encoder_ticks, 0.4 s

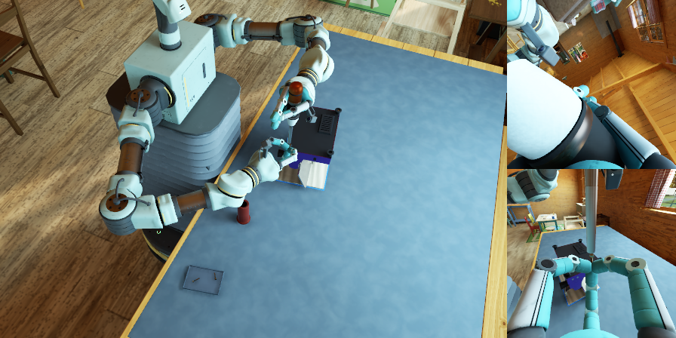R joints 89 71 -88 114 -25 31 -143, 498 -164 1095, 35 93 -12, 79 -36 -49, 0, tips 0 -8 132, 7 4 132, -6 4 132. L joints 102 9 -78 81 -38 29 34, 487 -242 1276, -6 -100 -2, 100 -6 1, 19, tips 0 -20 140, 8 -9 153, -18 -10 156. Torso joints 300. Base. Camera 718 -947 2034, -24 57 -79, 92 40 1
3058,2852,1045,3350,1766,2399,423,0,0,-8,132,7,4,132,-6,4,132,3204,2153,1162,2974,1620,2374,2433,19,0,-20,140,8,-9,153,-18,-10,156,300,0,0,2048

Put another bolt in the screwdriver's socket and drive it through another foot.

3058,2852,1045,3350,1766,2399,424,0,0,-5,131,3,2,129,-3,2,129,3210,2153,1159,2972,1620,2378,2435,27,5,-34,128,15,-5,155,-14,1,152,300,0,0,2048
